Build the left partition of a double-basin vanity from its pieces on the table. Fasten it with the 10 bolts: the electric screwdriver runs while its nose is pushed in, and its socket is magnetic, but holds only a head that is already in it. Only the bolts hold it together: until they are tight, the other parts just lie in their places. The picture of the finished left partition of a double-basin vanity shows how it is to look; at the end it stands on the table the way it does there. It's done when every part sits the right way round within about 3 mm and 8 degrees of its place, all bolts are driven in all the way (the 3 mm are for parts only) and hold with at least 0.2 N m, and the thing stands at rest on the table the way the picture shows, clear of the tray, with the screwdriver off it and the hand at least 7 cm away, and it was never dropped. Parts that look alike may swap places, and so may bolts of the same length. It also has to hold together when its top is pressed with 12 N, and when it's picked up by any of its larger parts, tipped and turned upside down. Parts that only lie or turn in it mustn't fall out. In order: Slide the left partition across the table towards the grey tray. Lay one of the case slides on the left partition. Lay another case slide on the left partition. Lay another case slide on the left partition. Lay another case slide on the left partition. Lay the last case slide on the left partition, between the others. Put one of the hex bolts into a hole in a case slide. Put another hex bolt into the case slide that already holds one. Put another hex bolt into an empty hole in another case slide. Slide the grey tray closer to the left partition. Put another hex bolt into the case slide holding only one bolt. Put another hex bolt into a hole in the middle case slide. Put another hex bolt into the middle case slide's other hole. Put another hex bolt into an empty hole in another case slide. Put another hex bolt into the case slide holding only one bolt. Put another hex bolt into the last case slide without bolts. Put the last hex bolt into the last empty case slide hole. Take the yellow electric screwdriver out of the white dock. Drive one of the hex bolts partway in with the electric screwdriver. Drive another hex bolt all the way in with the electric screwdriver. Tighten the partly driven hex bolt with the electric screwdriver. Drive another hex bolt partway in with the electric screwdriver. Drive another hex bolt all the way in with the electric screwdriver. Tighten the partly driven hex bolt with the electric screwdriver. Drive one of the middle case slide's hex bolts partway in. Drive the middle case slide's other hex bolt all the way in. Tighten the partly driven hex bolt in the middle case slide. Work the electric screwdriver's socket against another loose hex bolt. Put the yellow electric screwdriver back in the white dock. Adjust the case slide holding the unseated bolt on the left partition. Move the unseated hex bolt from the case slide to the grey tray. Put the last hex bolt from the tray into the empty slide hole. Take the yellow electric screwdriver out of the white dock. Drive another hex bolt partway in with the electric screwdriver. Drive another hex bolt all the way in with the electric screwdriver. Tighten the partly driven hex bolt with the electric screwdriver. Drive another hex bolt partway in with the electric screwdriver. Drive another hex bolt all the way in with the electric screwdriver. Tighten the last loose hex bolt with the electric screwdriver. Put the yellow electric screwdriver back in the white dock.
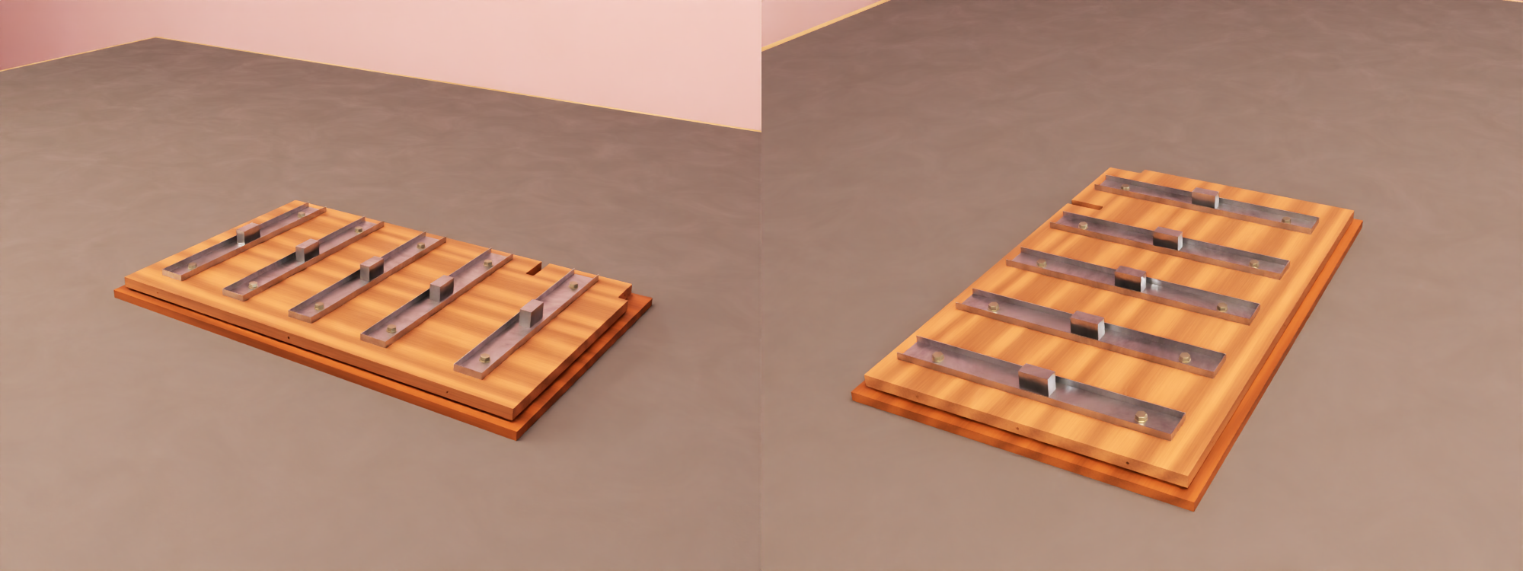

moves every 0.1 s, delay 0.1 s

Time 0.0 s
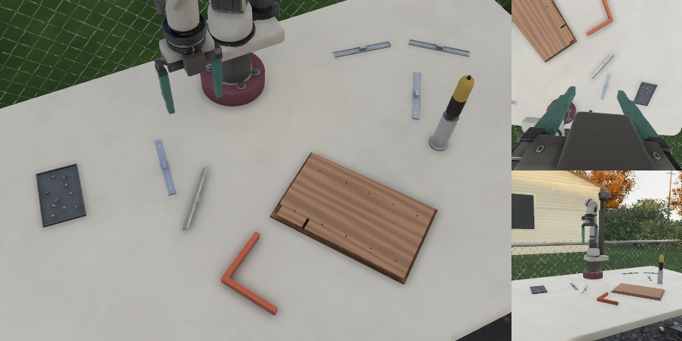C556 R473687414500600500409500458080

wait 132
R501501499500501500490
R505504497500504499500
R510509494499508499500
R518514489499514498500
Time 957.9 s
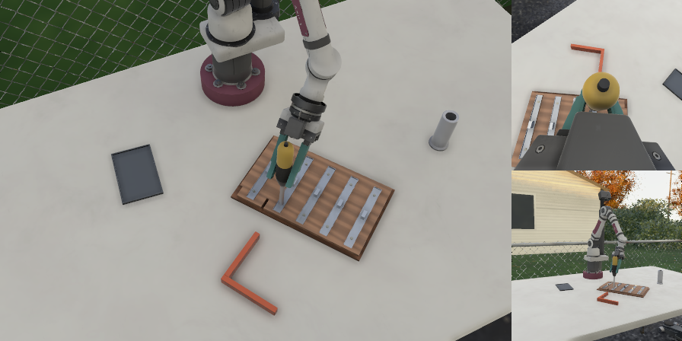C556 R513734401469579446413499549033

R500504501
hold
hold
R500504500
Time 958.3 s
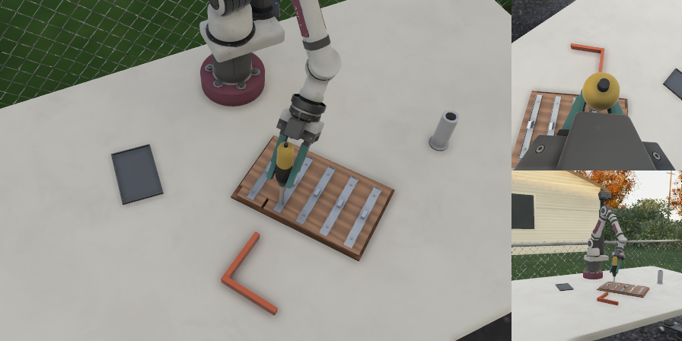C556 R513735401469579446413499549033

hold
hold
hold
R500504500
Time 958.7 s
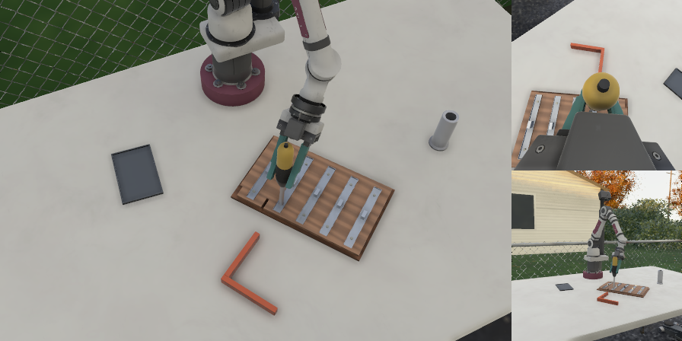C556 R513735401469579447413499549033

hold
hold
hold
hold
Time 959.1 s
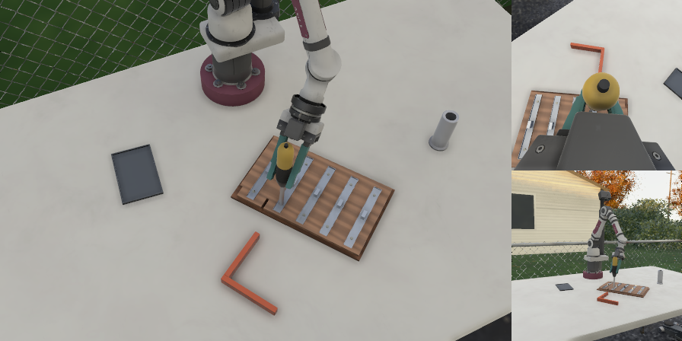C556 R513735401469579447413499549033

hold
hold
hold
hold
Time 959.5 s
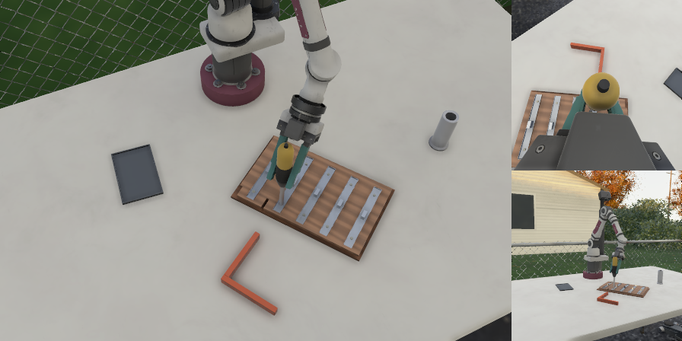C556 R513735401469579447413499549033

hold
hold
hold
hold
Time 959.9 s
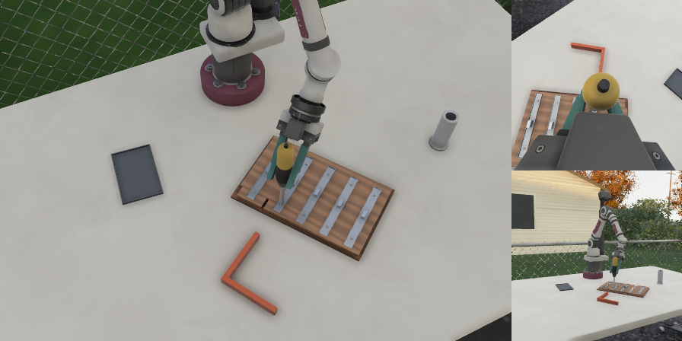C556 R513735401469579447413499549033

hold
hold
hold
hold
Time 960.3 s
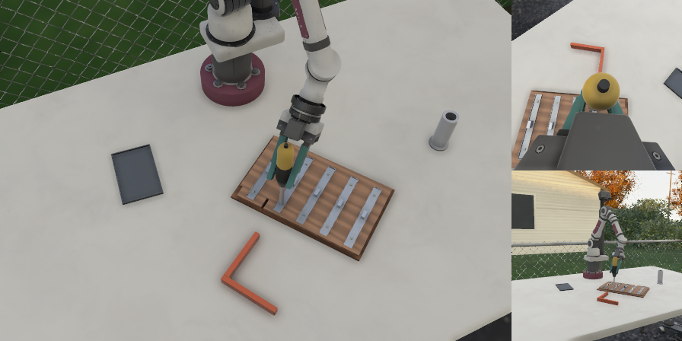C556 R513735401469579447413499549033

hold
hold
hold
hold
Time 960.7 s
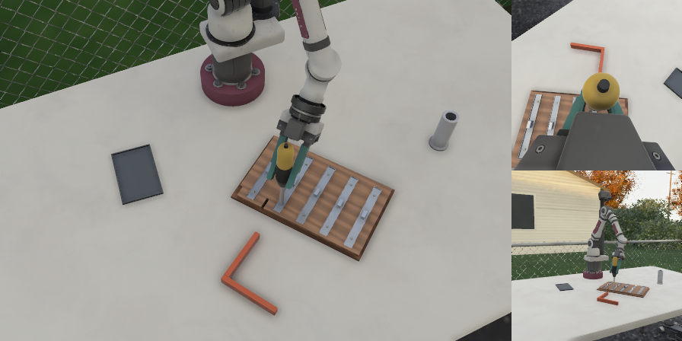C556 R513735401469579447413499549033

hold
hold
hold
hold
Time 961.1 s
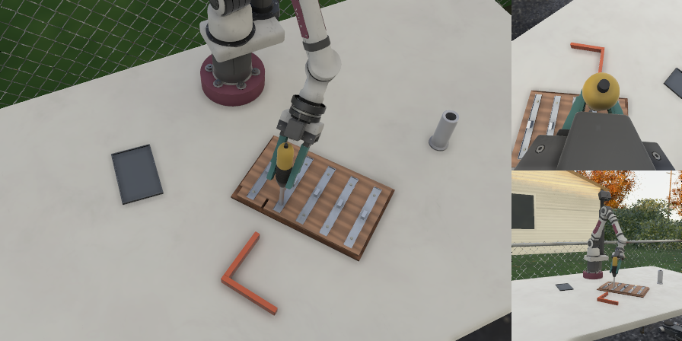C556 R513735401469579447413499549033

hold
R500502500
R500499500500498499500
R500497500500496499500
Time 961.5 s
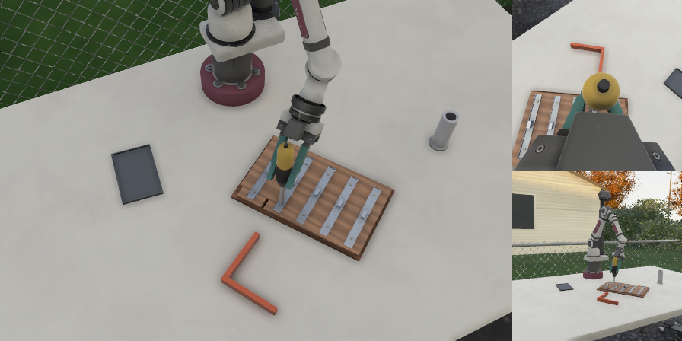C556 R513735401469579447413499549033

R500497500
R500498500500499500500
R501497500
hold
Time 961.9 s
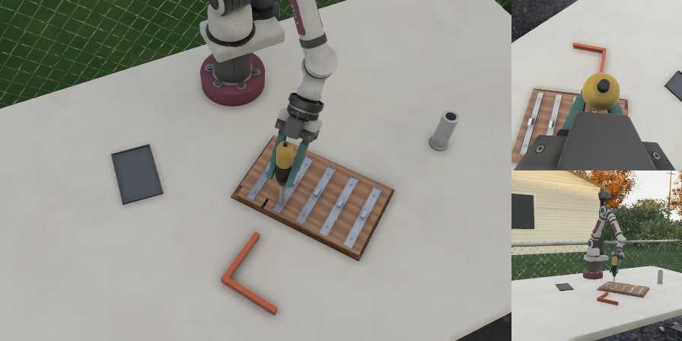C556 R513734401472579446411500546033

R500496500
hold
R500496501
R500494501
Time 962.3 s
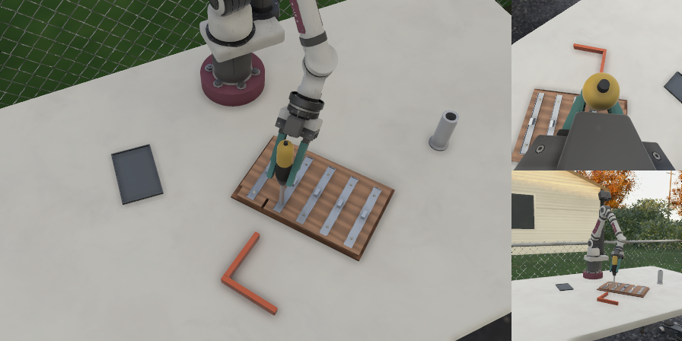C556 R513733401472579445411500546033

R500492500
R499491500
R496492502
R491495505
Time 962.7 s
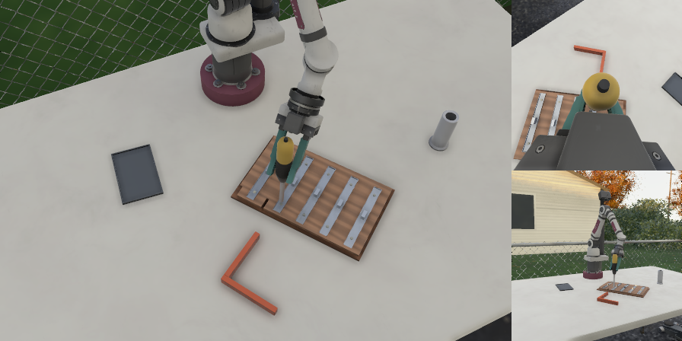C556 R513730402472579445411500546033

R483496509500501500500
R477497512500502500500
R474499513500503500500
R476501513500503501500
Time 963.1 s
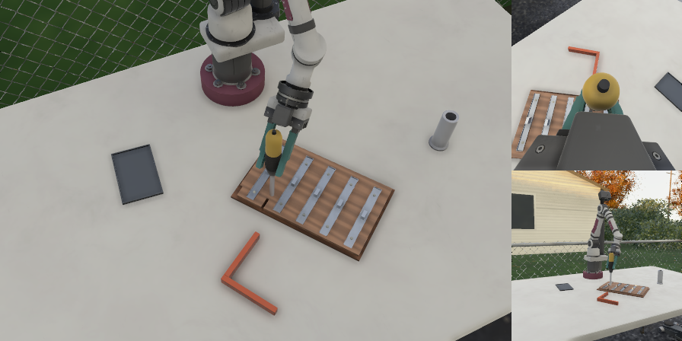C556 R506729405472579446411500547033

R482502510500502501500
R489503507
R495502503
R498500501
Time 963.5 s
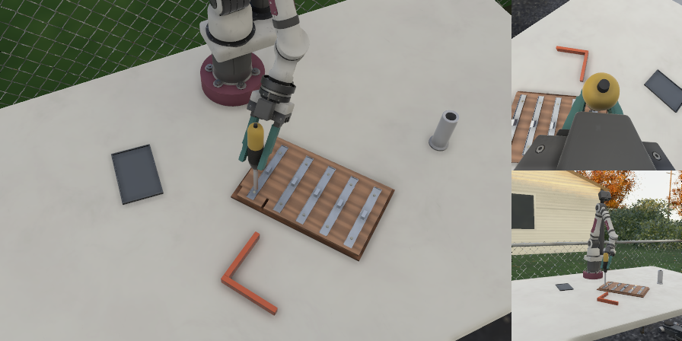C556 R498730409470579446413500549033

hold
hold
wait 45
R501501500
R501503500
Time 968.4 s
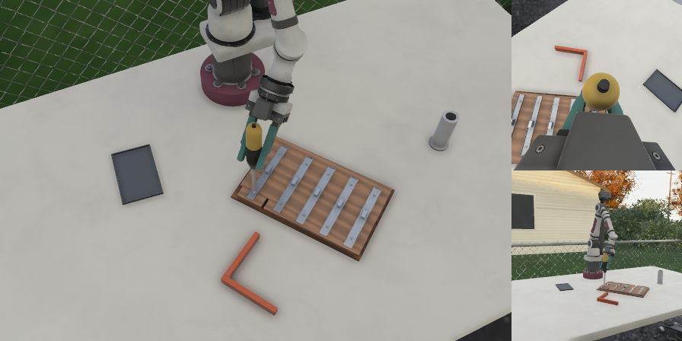C556 R497730409470579446413500549033

R501505501
R500506501
R500504500
R500502500
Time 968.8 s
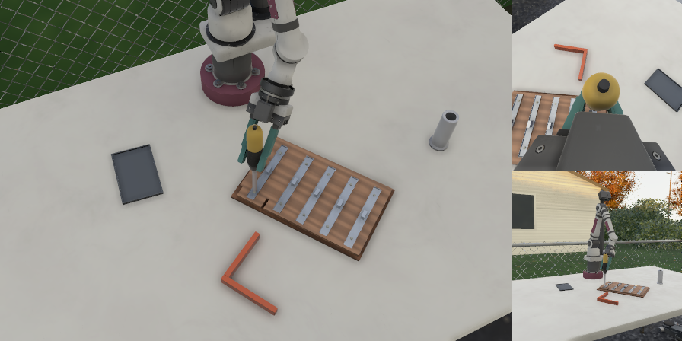C556 R498732409470579446413500549033

R500501500
R500501499
hold
hold
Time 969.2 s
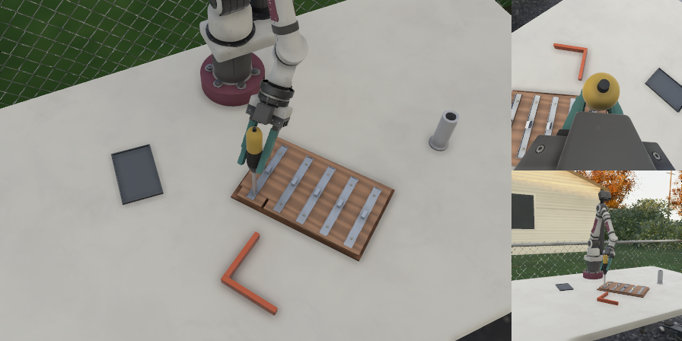C556 R498733409470579446413500549033

R500499499
R499499499
R498500497502500499500
R497501494506500497500
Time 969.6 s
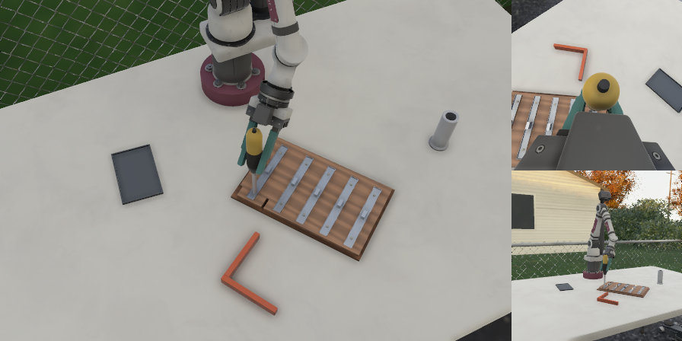C556 R497733409470579447413500549033

R495501492508500495500
R495501491507500495500
R496501492507500496500
R496502492507500496500
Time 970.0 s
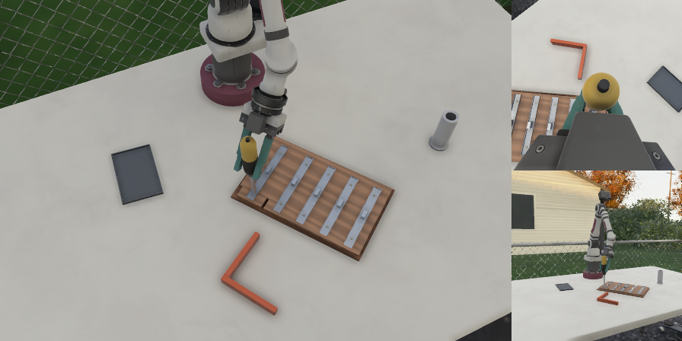C556 R496734406475586455413500549033

R495502492507500495500
R495503492508500495500
R496503492507500496500
R496504493507500496500
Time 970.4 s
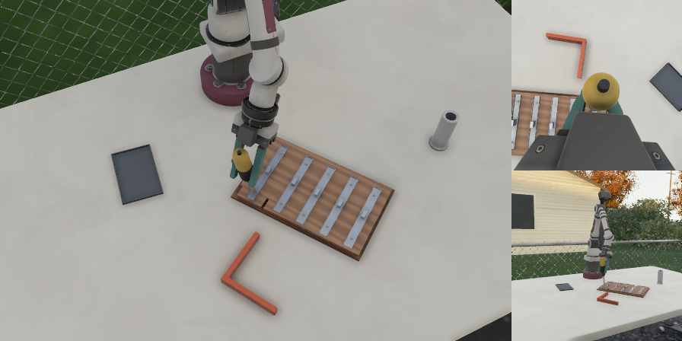C556 R493736402482593468413500549033

R496504493507500496500
R496504493508499496500
R496504493507499496500
R496503494506500496500
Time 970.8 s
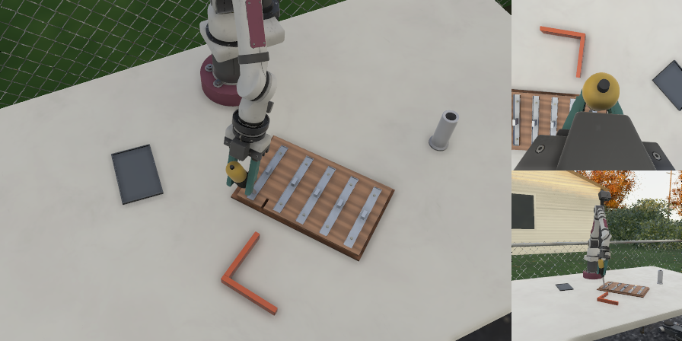C556 R492738399488597479413500549033

R497503495504500497500
R498503497503500498500
R499502498502500499500
hold
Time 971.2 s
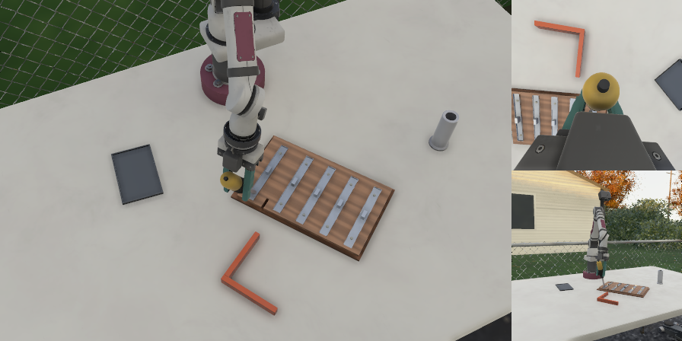C556 R491740397492599486413500549033

hold
R500499500
hold
hold
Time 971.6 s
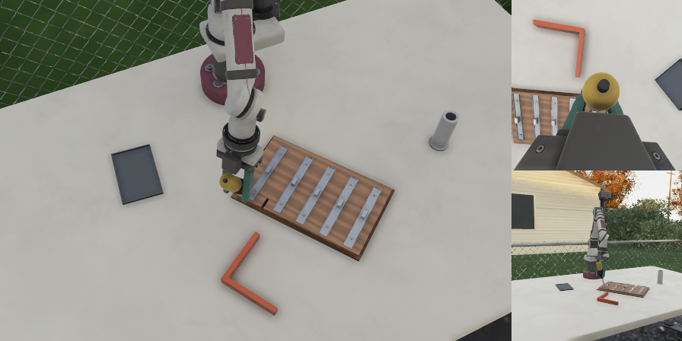C556 R491740397492599487413500549033

hold
hold
hold
hold
hold
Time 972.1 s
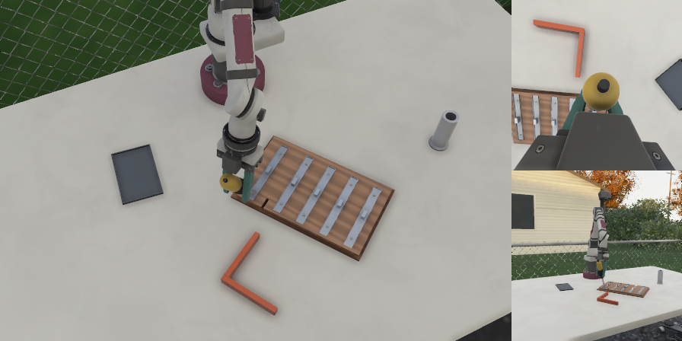C556 R491740397492599487413500549033

hold
hold
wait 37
R500499500
R501498502498500501500
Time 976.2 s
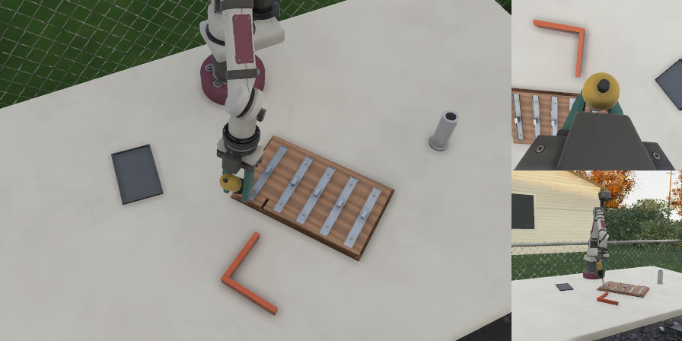C556 R491740397492599487413500549033

R502497505496500502500
R503496507495500503500
R504496507494500504500
R504496507494500504500
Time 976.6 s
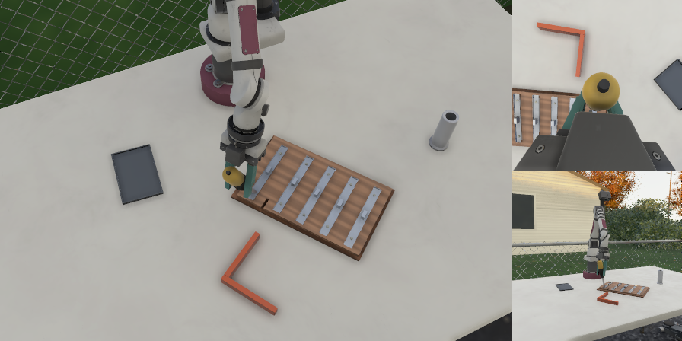C556 R492739399489597480413500549033

R504496508493500504500
R505496509493500504500
R505496509493500505500
R505497508493500505500
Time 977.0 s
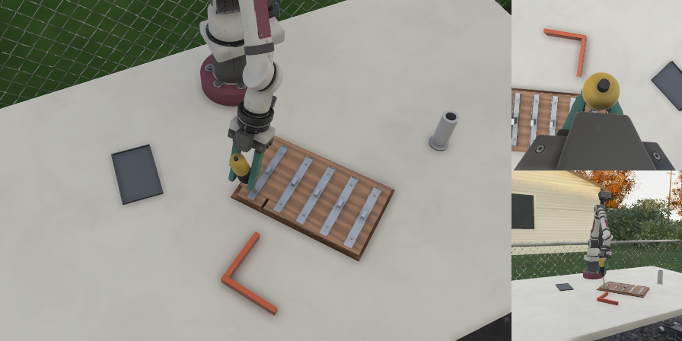C556 R494736402482593468413500549033

R504498508494500504500
R504498509493501504500
R505498509493501504500
R505499508494500504500
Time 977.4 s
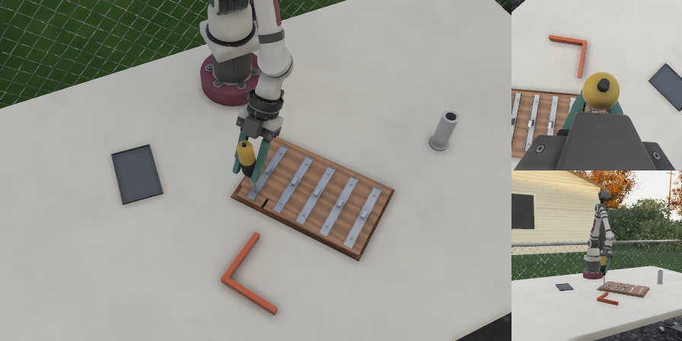C556 R496735406475586456413500549033

R504500508494500504500
R503500508494500503500
R503500507495500503500
R502501504497501502500
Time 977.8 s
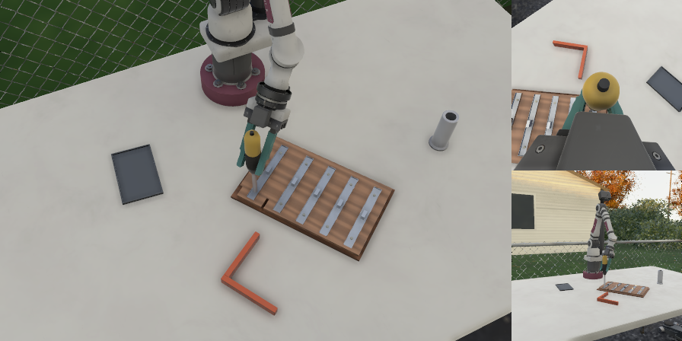C556 R497734409471581448413500549033

R501501502499501501500
R500501501
hold
hold
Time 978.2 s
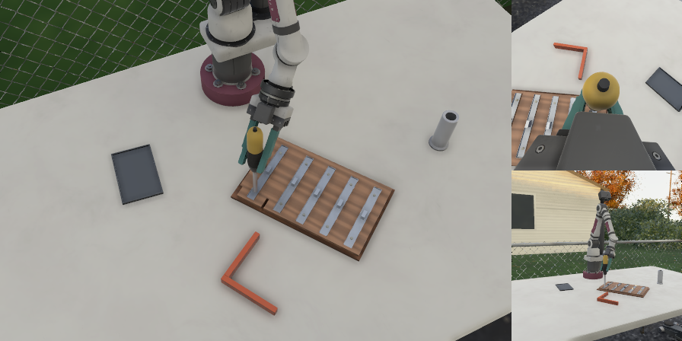C556 R498734410470578446413500549033

hold
hold
hold
hold
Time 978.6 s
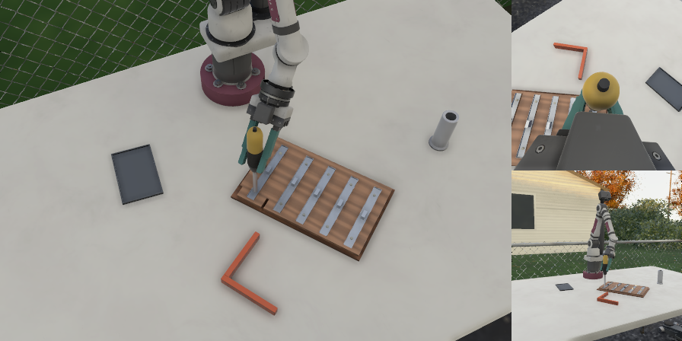C556 R498734410470579446413500549033

R500503501
R500504501
R500504500
R499504500
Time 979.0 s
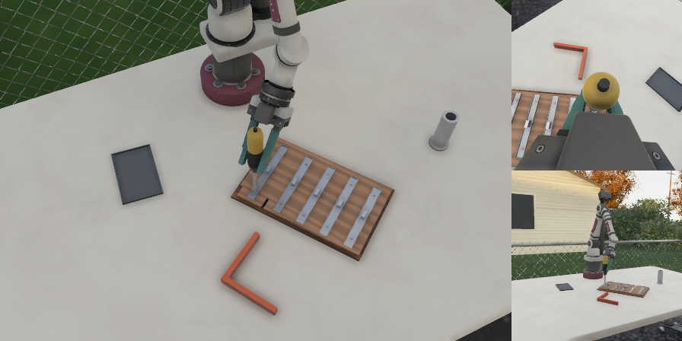C556 R498734410469578446413500549033

R499504500
hold
hold
hold
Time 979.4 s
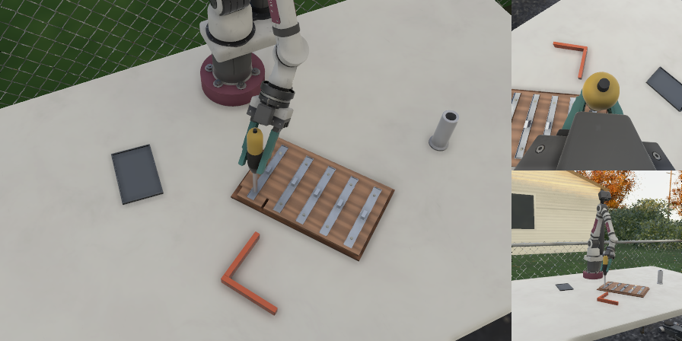C556 R498735410470579446413500549033

hold
hold
hold
R500502500
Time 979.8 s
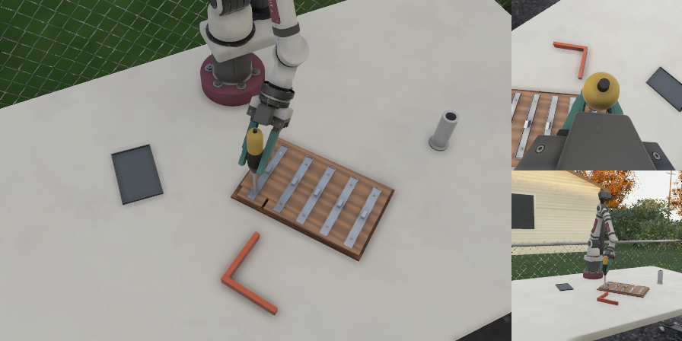C556 R498735410470579446413500549033

R500499500501498500500
R500497500501496499500
R500498500
R500498500500499500500
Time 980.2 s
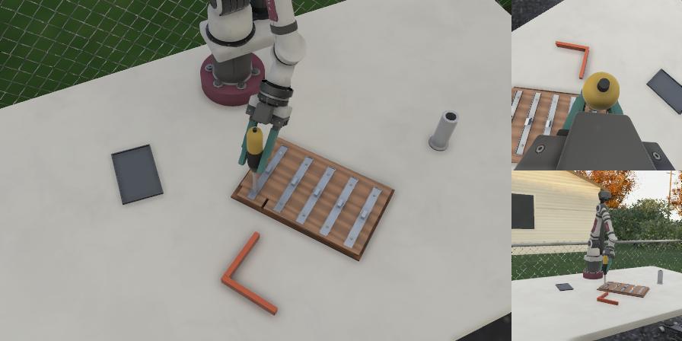C556 R498734410472579445411500546033

R500497500
R500496500
R500496500
R500497500
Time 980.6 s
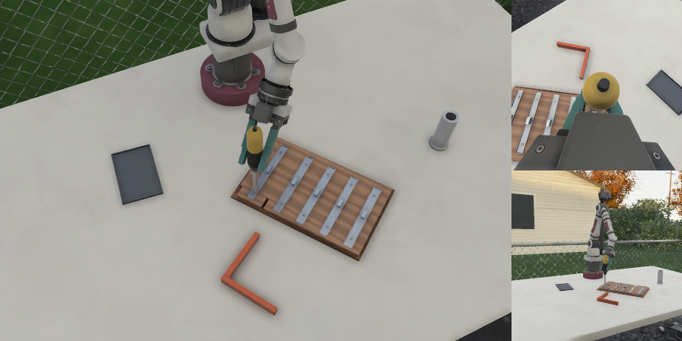C556 R498733410472579445411500545033

R500496500
R500495500
R500492500
R500490501
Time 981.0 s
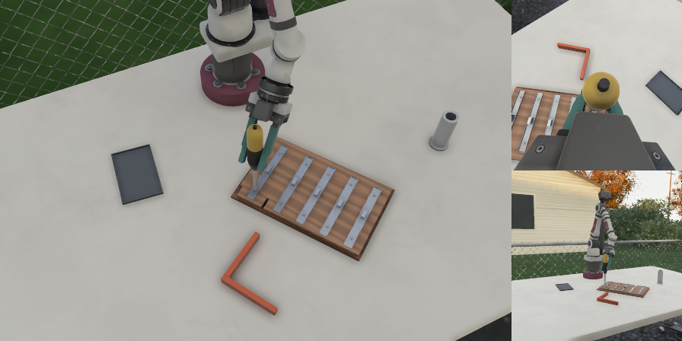C556 R498731410472579445411500545033

R501489503
R502490505
R502494504
hold
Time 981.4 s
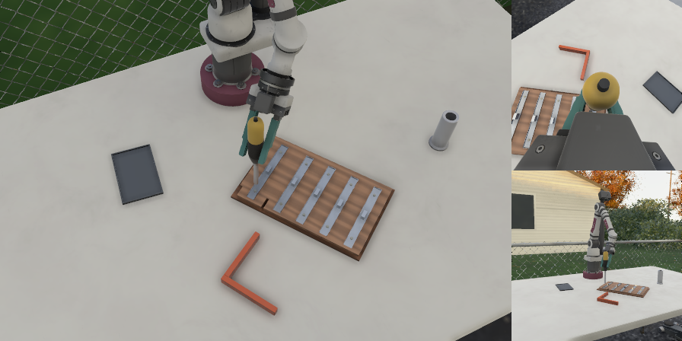C556 R499727411472579445411500545033

hold
hold
hold
hold
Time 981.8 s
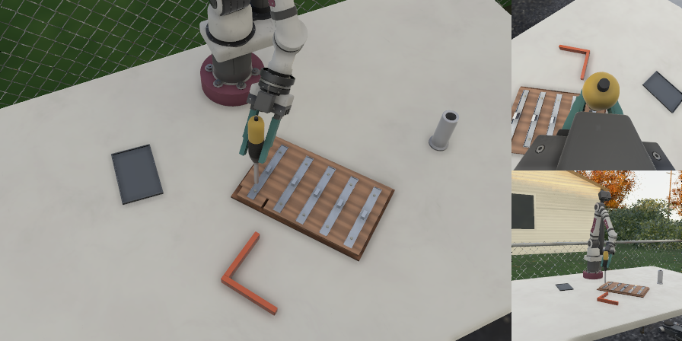C556 R499727411472579445411500545033

hold
hold
hold
hold
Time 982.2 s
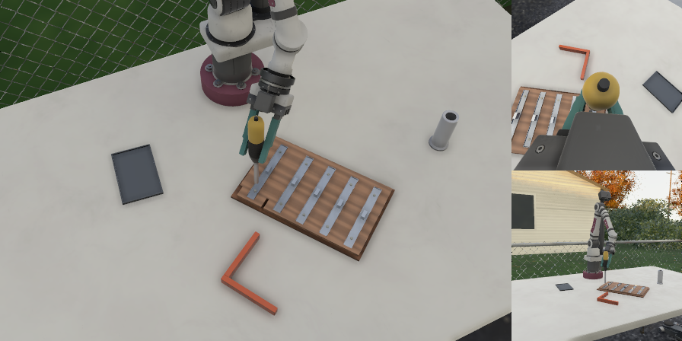C556 R499727411472579445411500545033

hold
hold
hold
hold
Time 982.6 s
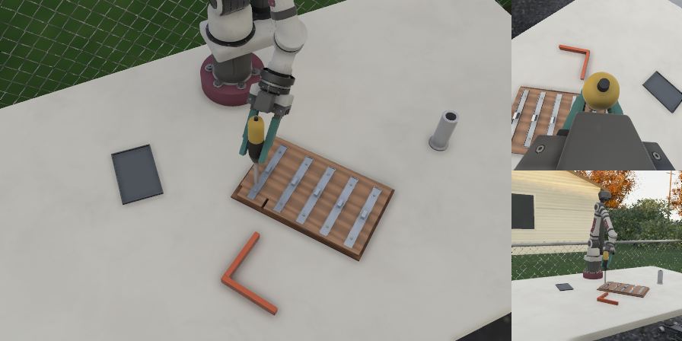C556 R499727411472579445411500545033

hold
hold
hold
hold
